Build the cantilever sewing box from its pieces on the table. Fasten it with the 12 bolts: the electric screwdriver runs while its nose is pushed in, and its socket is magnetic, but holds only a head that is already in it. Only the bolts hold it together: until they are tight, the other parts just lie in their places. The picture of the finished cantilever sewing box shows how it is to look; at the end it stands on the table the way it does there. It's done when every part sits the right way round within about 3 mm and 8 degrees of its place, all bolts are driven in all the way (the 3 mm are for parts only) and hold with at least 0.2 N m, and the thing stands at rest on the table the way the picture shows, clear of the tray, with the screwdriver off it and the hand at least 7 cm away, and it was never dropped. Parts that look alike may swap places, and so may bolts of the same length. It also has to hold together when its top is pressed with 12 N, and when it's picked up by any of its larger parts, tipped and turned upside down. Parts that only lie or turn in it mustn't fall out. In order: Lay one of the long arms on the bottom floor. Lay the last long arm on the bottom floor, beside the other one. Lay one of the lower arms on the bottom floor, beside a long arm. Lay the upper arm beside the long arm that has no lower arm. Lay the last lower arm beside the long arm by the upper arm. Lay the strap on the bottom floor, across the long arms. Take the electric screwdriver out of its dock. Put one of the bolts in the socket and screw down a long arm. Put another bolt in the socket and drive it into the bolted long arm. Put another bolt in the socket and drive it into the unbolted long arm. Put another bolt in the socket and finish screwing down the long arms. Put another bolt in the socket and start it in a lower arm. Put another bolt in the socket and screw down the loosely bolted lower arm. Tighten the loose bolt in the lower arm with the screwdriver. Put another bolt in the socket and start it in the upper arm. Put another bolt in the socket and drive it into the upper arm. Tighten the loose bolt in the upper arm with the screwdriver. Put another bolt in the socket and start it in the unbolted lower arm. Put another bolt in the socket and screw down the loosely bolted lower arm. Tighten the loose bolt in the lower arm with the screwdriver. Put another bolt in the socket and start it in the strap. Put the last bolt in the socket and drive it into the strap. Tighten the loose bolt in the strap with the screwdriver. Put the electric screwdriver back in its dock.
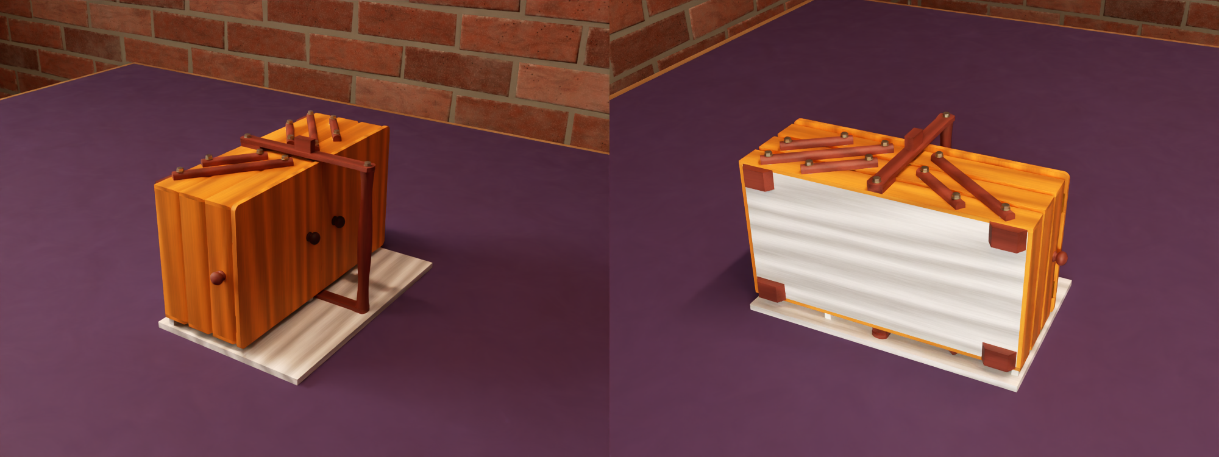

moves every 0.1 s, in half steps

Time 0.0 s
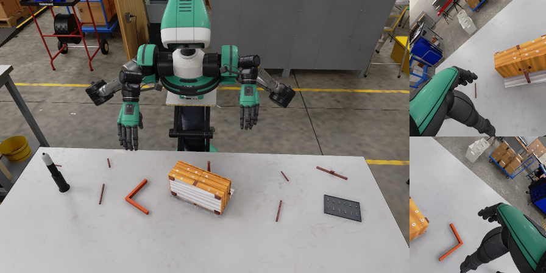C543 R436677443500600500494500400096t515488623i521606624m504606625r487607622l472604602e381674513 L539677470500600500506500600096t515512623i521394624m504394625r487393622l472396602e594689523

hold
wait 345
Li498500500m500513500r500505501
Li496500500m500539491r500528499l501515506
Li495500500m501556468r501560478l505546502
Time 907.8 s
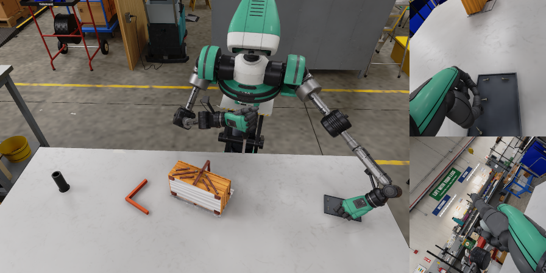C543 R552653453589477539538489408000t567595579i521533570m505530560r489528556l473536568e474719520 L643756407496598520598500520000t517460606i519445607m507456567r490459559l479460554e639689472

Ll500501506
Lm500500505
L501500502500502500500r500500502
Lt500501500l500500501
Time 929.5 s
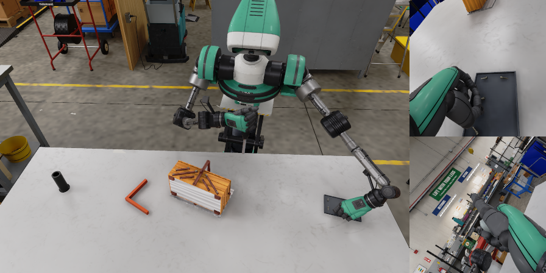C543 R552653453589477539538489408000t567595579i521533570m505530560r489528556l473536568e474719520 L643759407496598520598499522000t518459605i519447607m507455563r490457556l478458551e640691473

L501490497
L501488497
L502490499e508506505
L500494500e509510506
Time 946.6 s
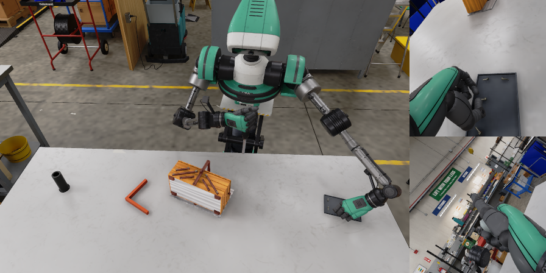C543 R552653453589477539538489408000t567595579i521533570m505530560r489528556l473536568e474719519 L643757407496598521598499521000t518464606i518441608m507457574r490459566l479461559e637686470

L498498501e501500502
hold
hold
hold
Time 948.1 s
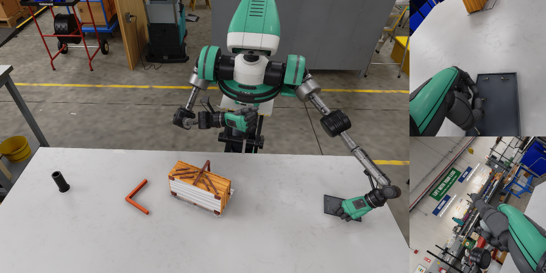C543 R552653453589477539538489408000t567595579i521533570m505530560r489528556l473536568e474719519 L643758407496598521598499521000t518464606i518441608m507457574r490459566l479461559e638689472

L500502500e499496498
L500504500e504512507
hold
hold
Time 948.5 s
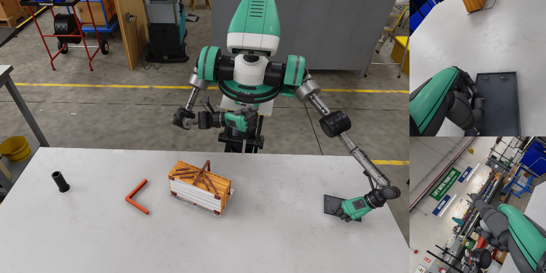C543 R552653453589478539538489408000t567595579i521533570m505530560r489528556l473536568e474719519 L643758407496598521598499521000t518464606i518441608m507457574r490459566l479461559e639690472

hold
hold
hold
Le495476491
L500500500e497486495
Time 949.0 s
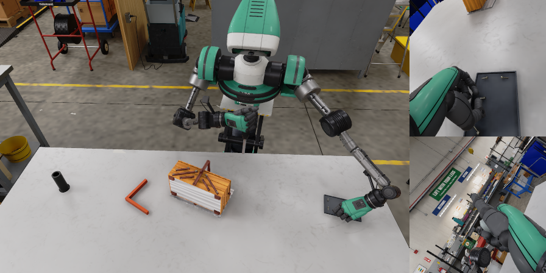C543 R552653453589477539538489408000t567595579i521533570m505530560r489528556l473536568e474719519 L643758407496598521598499521000t518464606i518441608m507457574r490459566l479461559e638688471

L498502501e500510504
hold
L501502502
hold
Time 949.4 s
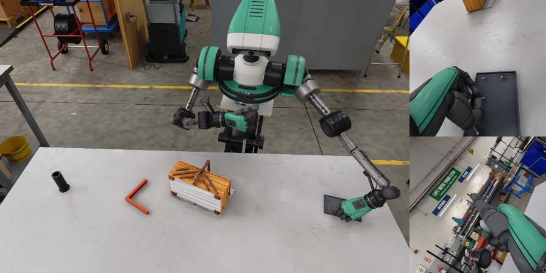C543 R552653453589478539538489408000t567595579i521533570m505530560r489528556l473536568e474719519 L643759407496598521598499521000t518464606i518441608m507457574r490459566l479461559e639690471

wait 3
Lt500498500i500502500
Lt500498499i500502499
Lt500496498i501504498m500500497r500500497l500500498
Lt500496498i501504498l501500497
Lm500500497r500500497
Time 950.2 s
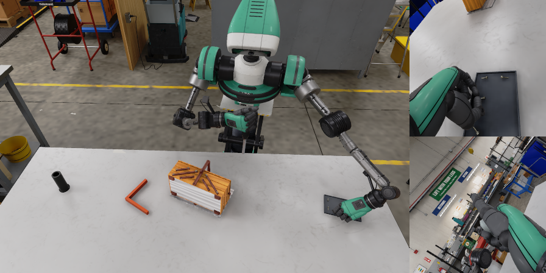C543 R552653453589477539538489408000t567595579i521533570m505530560r489528556l473536568e474719519 L643759407496598521598499521000t518461605i519445606m507457572r490459564l479461558e639690471

Li500502499m500500497r500500497l501499497
Li500501500m500500497r500500497
Lt500498500i500502500m500500497r500500497l500500498
Lm500500497r500500497l500500498
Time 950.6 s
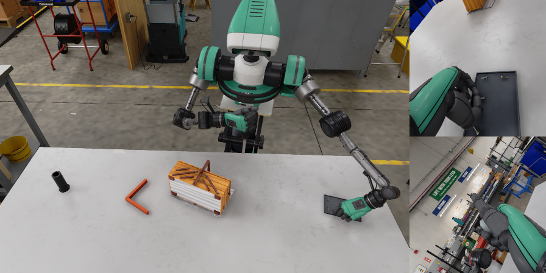C543 R552653453589477539538489408000t567595579i521533570m505530560r489528556l473536568e474719519 L643759407496598521598499521000t518459605i519447606m507457568r490460560l479460555e639690471

Lt500498499i500502499m500500497l500500498
Lt500497499i500503499m500500497r500499497l500499498
Lm500500497
Lm500499498l500499499
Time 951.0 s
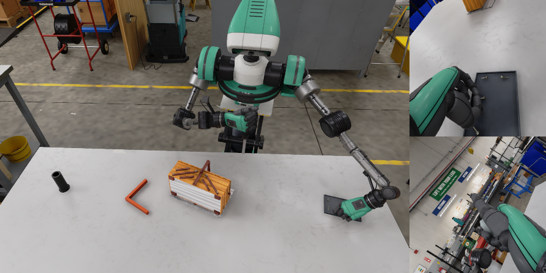C543 R552653453589477539538489408000t567595579i521533570m505530560r489528556l473536568e474719519 L643759407496598521598499521000t517459605i519447607m507457564r490459557l479459552e639690471

Lr500499499l500499499
Lt501497499m500499499
Lr499499499
Lr499499499
Li501503498
hold
hold
Li500503499r500499500
hold
hold
Lt500497498
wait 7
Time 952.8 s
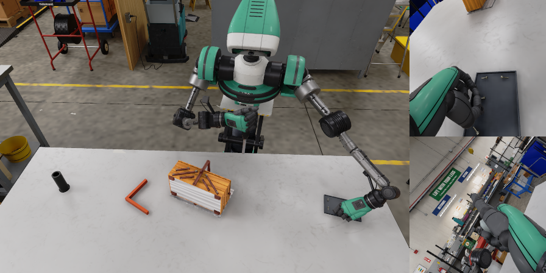C543 R552653453589477539538489408000t567595579i521533570m505530560r489528556l473536568e474719519 L643759407496598521598499521000t518459605i519448607m507455563r490457556l478458551e639690471

L500496500e503510505
L500492500e507522512
L501488502
L499488503
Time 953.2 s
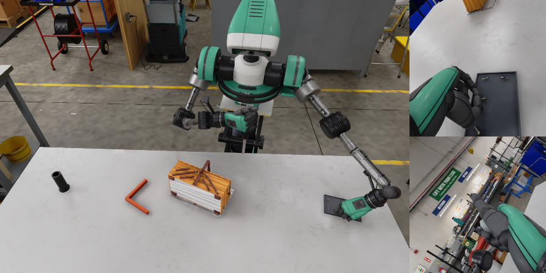C543 R552653453589477539538489408000t567595579i521533570m505530560r489528556l473536568e474719519 L643758407497598521598499521000t518459605i519448607m507455563r490457556l478458551e640693473

L499492503
hold
hold
hold
L500498500
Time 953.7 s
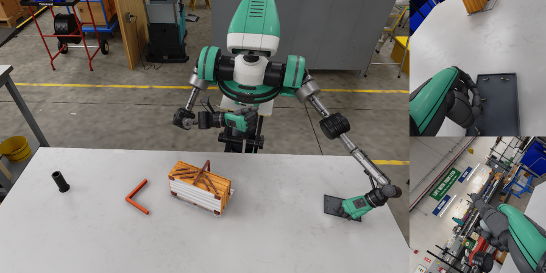C543 R552653453589477539538489408000t567595579i521533570m505530560r489528556l473536568e474719519 L643757407496598521598499521000t518459605i519448607m507455563r490457556l478458551e641695474

hold
hold
hold
hold
L499496498498502501500t500498499i500502499m500500502r500501501l500501501e491476489
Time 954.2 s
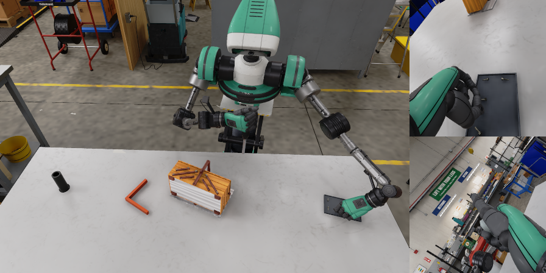C543 R552653453589477539538489408000t567595579i521533570m505530560r489528556l473536568e474719519 L643757407496598521598499521000t518459605i519448607m507455563r490457556l478458551e641695474

L499494498498504501500t500501500i500499500m500500504r500502505l501502503e484450477
L497492499500504500500t500505501i499494501m499501509r500501506l501502507
L501496502499504498500t500505501m499501506r500501504l500501504e495480491
Lr500500502l500500502
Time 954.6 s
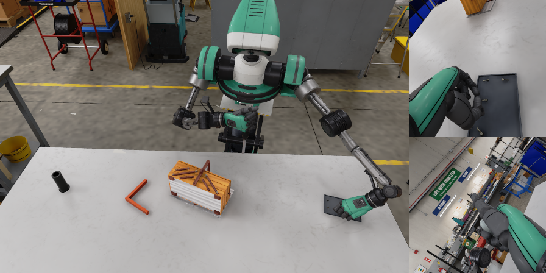C543 R552653453589477539538489408000t567595579i521533570m505530560r489528556l473536568e474719519 L643756407497598520598499519000t518463606i518443608m506457570r490459562l479461557e638688471

Lm500500502r500500502l500500502
Lm500500502r500500502l501501503
Lm500500502r500500502l500500502
Lm500500502r500500502l500500501
Lm500500502
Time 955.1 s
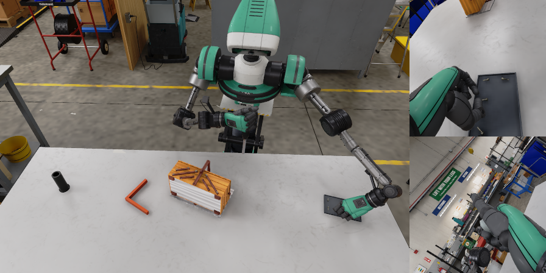C543 R552653453589477539538489408000t567595579i521533570m505530560r489528556l473536568e474719519 L643756407497598520598499518000t517464607i518441608m506457573r490459565l478461559e638687471

Lr500501501
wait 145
L500498500500498500500
L499496498501494502500e509526511
L500494496501490502500e515548521
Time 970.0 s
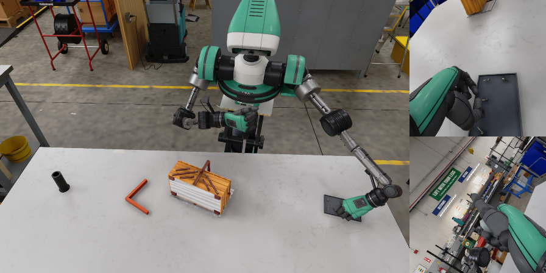C543 R552653453589477539538489408000t567595579i521533570m505530560r489528556l473536568e474719519 L643755406496598520598500520000t517464607i518441608m506457574r490460566l478461559e639689472

L501494497500490500500
L500494496500490500500
hold
hold
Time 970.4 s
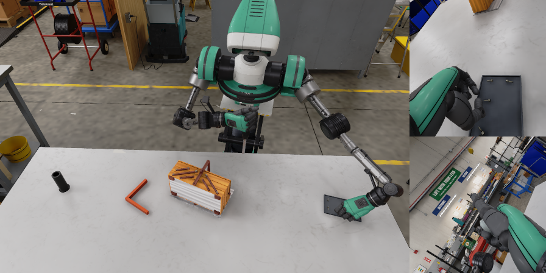C543 R552653453589478539538489408000t567595579i521533570m505530560r489528556l473536568e474719519 L643755406495598520597500526000t517464607i518441608m506457574r490460566l478461559e641695475

hold
hold
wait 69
L500506504500498500500
L502518508
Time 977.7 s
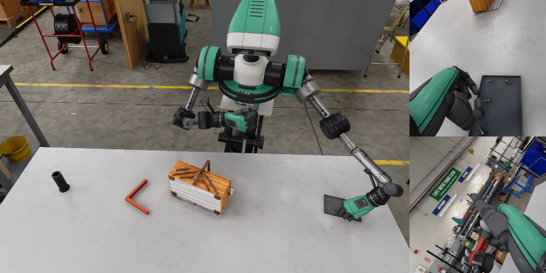C543 R552653453589477539538489408000t567595579i521533570m505530560r489528556l473536568e474719519 L643755406495598520596500527000t517464607i518441608m506457574r490460566l478461559e641696475

L505526511500496500500
L502528511
L501524509
L499518506
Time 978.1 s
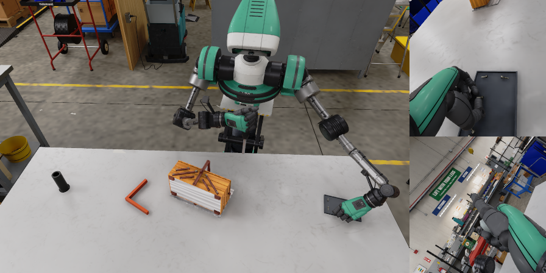C543 R552653453589478539538489408000t567595579i521533570m505530560r489528556l473536568e474719519 L644761408494598520596500528000t517464607i518442608m506457574r490460566l478461559e642700477

hold
L501508502
hold
Lt500501501
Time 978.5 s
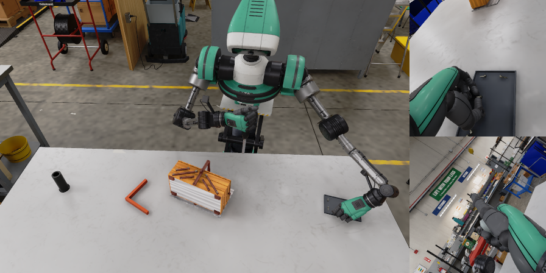C543 R552653453589478539538489408000t567595579i521533570m505530560r489528556l473536568e474719519 L644761408494598520596500528000t518464606i519442607m506457574r490460566l478461559e642700477

hold
hold
Lt500499501i500501501
Lt500499500i500501500
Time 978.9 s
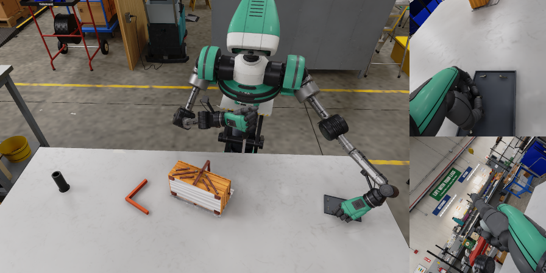C543 R551653453589477539538489408000t567595579i521533570m505530560r489528556l473536568e474719519 L644761408494598520596500528000t518464606i519442608m506457574r490460566l478461559e642700477

Lt500497498i500504498m500500497r500500498l500500498
Lt500497498r500500497l501500497
Lm500500497r500500497
Lm500500497r500500497l501499497
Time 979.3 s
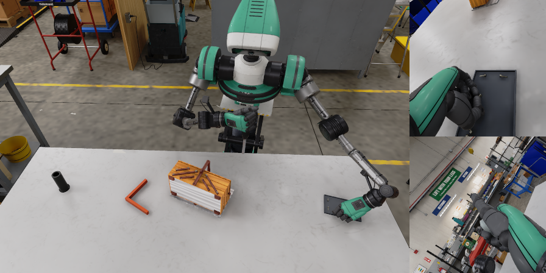C543 R552653453589477539538489408000t567595579i521533570m505530560r489528556l473536568e474719519 L644762408494598520596500528000t518460604i519446605m506457571r490460563l479461557e642700477

Lt500499500i500501500m500500497r500500497
Lm500500497l500500498
Lt500499500i500502500m500500497r500499497l500500498
Lm500500497l500500498
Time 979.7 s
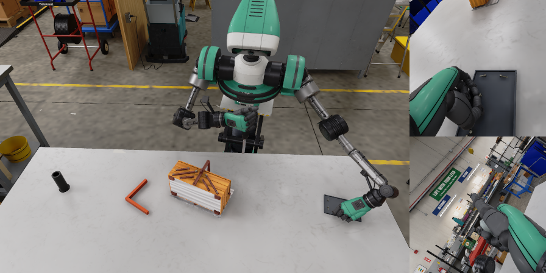C543 R552653453589477539538489408000t567595579i521533570m505530560r489528556l473536568e474719519 L644762408494598520596500528000t518460604i519446606m506457567r490459560l479460554e642700477

Lt500498500m500500497r500499497l500499498
hold
Lm500499498r500499498l500499499
Ll500499499
Li500502500m500499499r500499499
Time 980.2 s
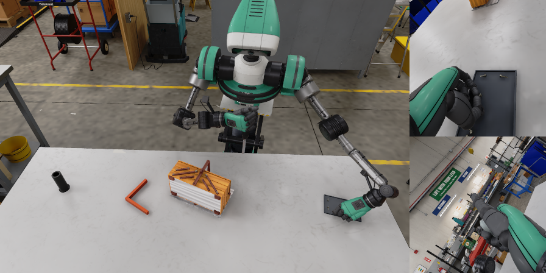C543 R552653453589477539538489408000t567595579i521533570m505530560r489528556l473536568e474719519 L644761408494598520596500528000t518460604i519446606m506456563r490458556l478459551e642700477

Lm500499499r500499499
hold
Lt500497499
Li500502499
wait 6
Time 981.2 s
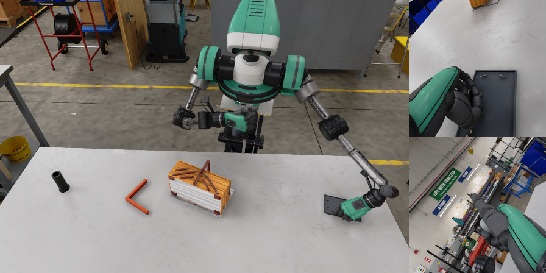C543 R552653453589477539538489408000t567595579i521533570m505530560r489528556l473536568e474719519 L644761408494598520596500528000t518460604i519446606m506455562r490457556l478459551e642700477

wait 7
Ri501502494 L500500500t501496499i501504499
Ri501501495m500503498 L500488500
Rm500502498r500501497 L493474504503498501500
Ri500501496l500501497 L481458514508496502500t500495498i500505498
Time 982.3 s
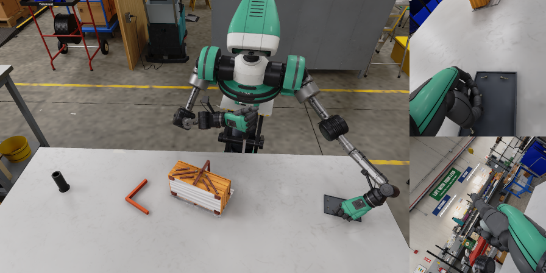C543 R552653453589477539538489408000t567595579i522533570m505530560r489528557l473536568e474719519 L643759408494598521596500529000t518460605i520447607m506455562r490457556l478459551e643702479

L462454526516494507500
Rr500501497 L441454538522492510500i501505497
L427460545529490513500e502538527
Rr500501498 L422460548532490513500e510526527
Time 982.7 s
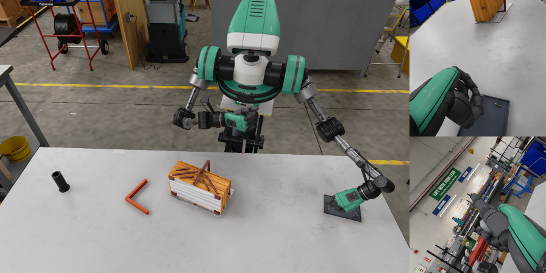C543 R552653453589478539538489408000t567595579i521533570m505529561r489528557l473536568e474719519 L632750415487593534594500534000t518459606i519447607m506455562r490457556l478459551e644710484

L422460548533490512500e518516526
L421460547532490513500e522510524
L420464545533490515500e523506521
L416464543534488517500e518506517
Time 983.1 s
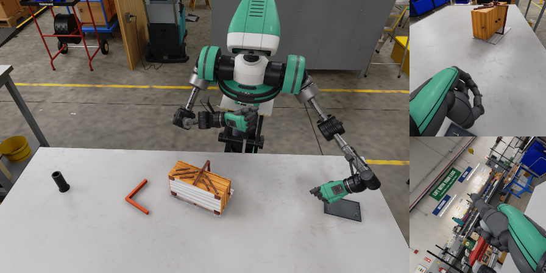C543 R552653453589477539538489408000t567595579i521533570m505529561r489528557l473536568e474719519 L615741426477582552592500540000t518459606i519447607m506455562r490457556l478459551e648713490

L415468541535488518500
L413470537535488518500
L412474536536486520500
L409478532536486520500
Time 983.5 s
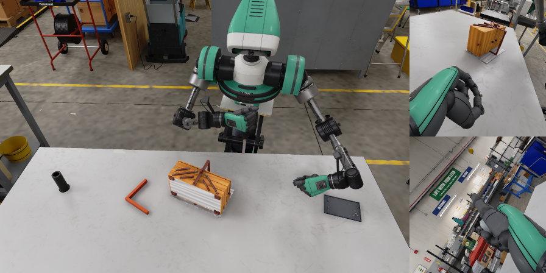C543 R552653453589477539538489408000t567595579i521533570m505529561r489528557l473536568e474719519 L596735434463564568588500548000t518459606i519447607m506455562r490457556l478459551e646718493

L410480530534488521500
L406480527534488521500t501495497
R500502500 L407480524535486523500
R500510500 L405480521537486526500e461534521
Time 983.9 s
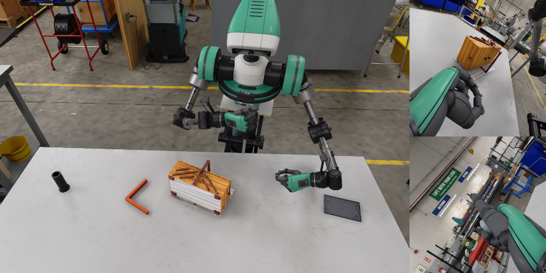C543 R552653453589478539538489408000t567595579i521533570m505529561r489528557l473536568e474719519 L576729440448539576583500556000t518459606i519447607m506455562r490457556l478459551e639726497

R500518500 L404482517538486528500
R500528500498504501500 L403480510538484531500
R500532500 L403480506538484531500
R501528502501504502500 L404482505538484531500
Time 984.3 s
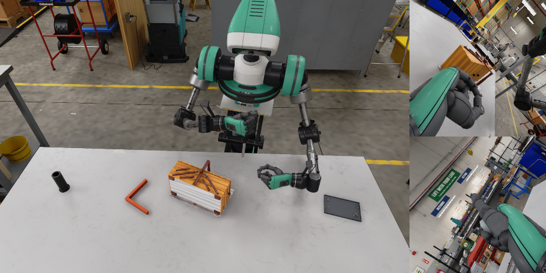C543 R552659453590478538536489407000t567595579i521533570m505529561r489528557l473536568e474722522 L556724442436505577577501564000t518459606i519447607m506455562r490457556l478459551e628733501

R501516502 L414486509533486527500
L432486519520490518500
R500500500498500501500 L450486526511494510500
L466490525
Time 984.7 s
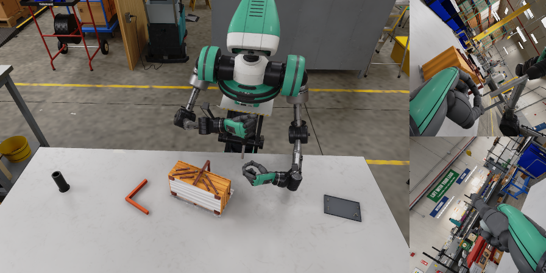C543 R552661453590478537535490407000t567595579i521533570m505529561r489528557l473536568e474723523 L541720445432483571572500569000t518459606i519447607m506455562r490457556l478459551e619738507

L479496520
R501498502 L492498510
hold
L501498502
hold
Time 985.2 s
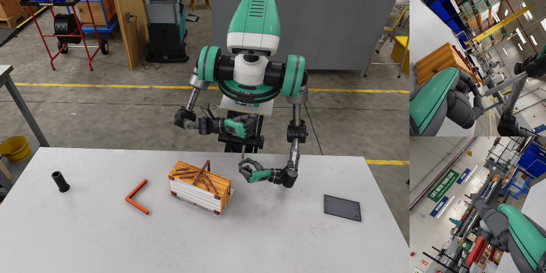C543 R552661453590478537535490407000t567595579i521533570m505529561r489528557l473536568e474723524 L538719448431482571572500570000t518459606i519447607m506455562r490457556l478459551e618739509

hold
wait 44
L499496503502500499500
L500494504501500497500
L500494504
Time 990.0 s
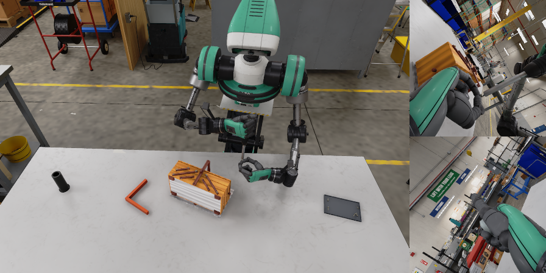C543 R552661453590478537535490407000t567595579i521533570m505529561r489528557l473536568e474723524 L538719448431483570572499570000t518459606i519447607m506455562r490457556l478459551e619739509

hold
L500498500
hold
hold
L501498502
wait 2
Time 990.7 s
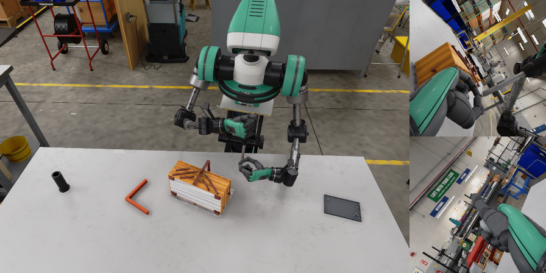C543 R552661453590478537535490407000t567595579i521533570m505529561r489528557l473536568e474723524 L538719448431483570572499570000t518459606i519447607m506455562r490457556l478459551e619739509

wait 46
L500494500
L501490502499498498500
hold
L499496503
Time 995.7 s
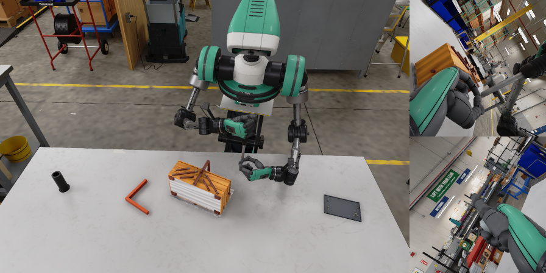C543 R552661453590478537535490407000t567595579i521533570m505529561r489528557l473536568e474723523 L538717448430484570571499570000t518459606i519447607m506455562r490457556l478459551e619739510

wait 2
L500498500
hold
L500500500
hold
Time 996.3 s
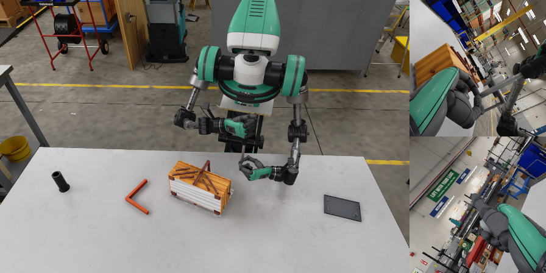C543 R552661453590478537535490407000t567595579i521533570m505529561r489528557l473536568e474723523 L538717448430484570571499570000t518459606i519447607m506455562r490457556l478459551e619738509

L500504500
L501504502
hold
hold
